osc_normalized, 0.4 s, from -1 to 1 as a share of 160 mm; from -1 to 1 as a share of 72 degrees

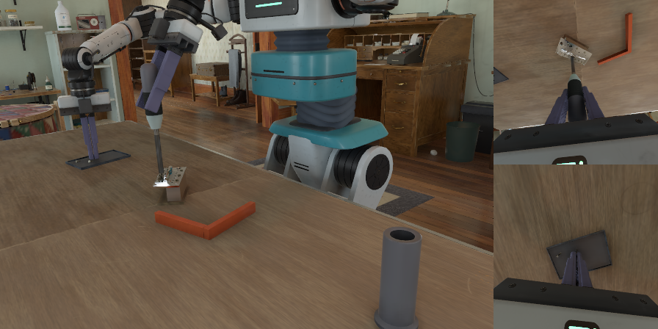R 531 -321 19, 0 1 -100, -96 26 0, 2. L 512 65 199, 50 0 -87, 0 100 0, 34. Base. Camera 829 835 323, -55 -78 -30, -81 59 -5

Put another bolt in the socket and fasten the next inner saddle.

[-0.045, 0.148, 0.217, 0.107, -0.059, 0.276, 1.00, -0.001, -0.002, -0.036, 0.000, 0.000, 0.000, 1.00, 0.000, 0.000, 0.000]
